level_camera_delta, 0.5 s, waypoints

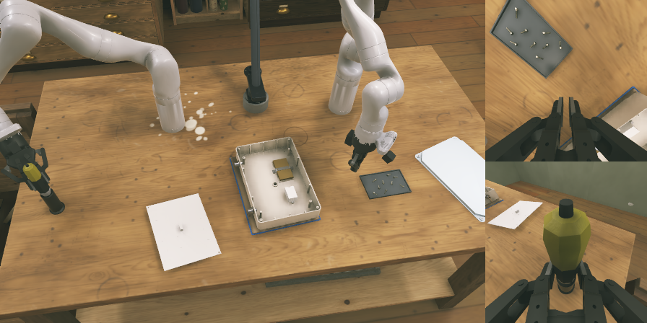R -616 984 694, 55 56 -62, -74 0 -67, 34. L 360 1020 780, -1 100 0, -59 -1 -81, 9. Camera 1131, 0 79 61, 100 0 0

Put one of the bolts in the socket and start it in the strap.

R500500500500500500490 L611513528500566500501
